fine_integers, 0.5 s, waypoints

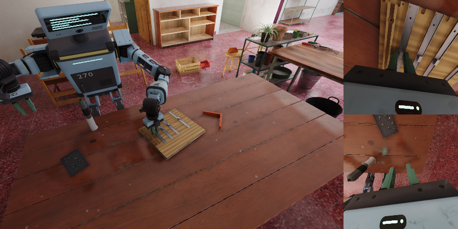R 441 -302 287, 0 0 -100, 26 -97 0, 30. L 590 252 35, 0 1 -100, -28 96 1, 16. Base. Camera 1260 88 766, -70 29 -66, 40 91 -3
44081,-30238,28736,-31133,-4107,-74,3014,58986,25183,3546,-4514,31069,108,1587,0,0,0

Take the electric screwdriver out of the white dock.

44086,-30226,28733,-31131,-4107,-72,3014,59518,25433,5841,-4515,31071,111,2083,4,24,1
